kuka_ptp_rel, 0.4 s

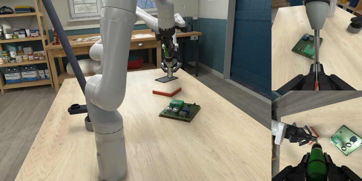R joints 30 18 -24 95 -1 42 -50, 387 109 1062, 17 44 -88, 4 -90 -44, 37. L joints -51 65 -72 104 17 58 90, 424 212 907, -24 -68 -70, -94 34 0, 2. Camera 71 -945 1265, 12 93 -34, 99 -16 -7

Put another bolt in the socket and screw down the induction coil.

R: GRIP(28.3)
L: PTP_REL {A1 0.09, A2 -0.41, A3 -0.33, A4 -0.12, A5 -0.36, A6 0.24, A7 -0.24}
L: GRIP(0.0)
